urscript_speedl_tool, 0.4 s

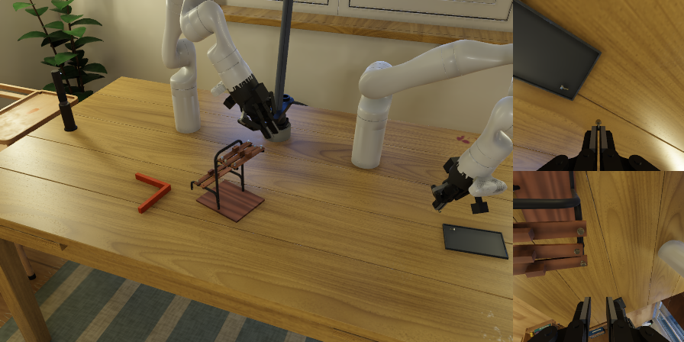R 28 567 1023, 51 85 -12, 58 -23 78, 18. L 467 718 902, -20 93 31, -95 -11 -29, 2. Camera 814, 0 57 82, 100 1 0

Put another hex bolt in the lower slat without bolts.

speedl(in_tool([-0.129, 0.098, 0.102, -0.23, -0.26, 0.04]), a=5) # right
rq_move(201) # right
speedl(in_tool([-0.070, 0.064, 0.013, -0.16, -0.22, 1.27]), a=5) # left
rq_move(251) # left
